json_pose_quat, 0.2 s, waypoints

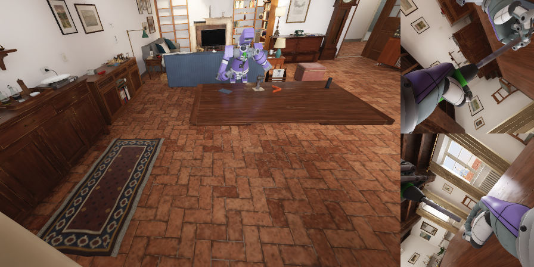R 582 -43 951, 26 96 8, 97 -26 0, 0, tips 18 41 106, 19 53 108, 7 44 64, -11 42 57. L 638 -69 1125, 96 -25 -12, 26 96 9, 0, tips 14 -39 123, 18 -47 124, 7 -40 76, -10 -39 73. Base. Camera 2536 -363 1571, -80 -9 -59, -7 100 -5
{"right": {"position": [0.582, -0.043, 0.951], "rotation": [0.446, -0.539, -0.414, -0.583], "gripper": 0.000, "thumb": [0.018, 0.041, 0.106], "index": [0.019, 0.053, 0.108], "middle": [0.007, 0.044, 0.064], "ring": [-0.011, 0.042, 0.057]}, "left": {"position": [0.638, -0.069, 1.125], "rotation": [0.662, 0.127, 0.737, -0.055], "gripper": 0.000, "thumb": [0.014, -0.039, 0.123], "index": [0.018, -0.047, 0.124], "middle": [0.007, -0.040, 0.076], "ring": [-0.010, -0.039, 0.073]}, "base": [0.000, 0.000, 0.000]}

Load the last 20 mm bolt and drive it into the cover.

{"right": {"position": [0.582, -0.044, 0.951], "rotation": [0.440, -0.541, -0.394, -0.598], "thumb": [0.018, 0.044, 0.105], "index": [0.020, 0.050, 0.105], "middle": [0.007, 0.044, 0.065]}, "left": {"position": [0.640, -0.066, 1.125], "rotation": [0.660, 0.109, 0.742, -0.037], "thumb": [0.022, -0.065, 0.111], "index": [0.023, -0.023, 0.110], "middle": [0.007, -0.041, 0.071], "ring": [-0.010, -0.041, 0.066]}}
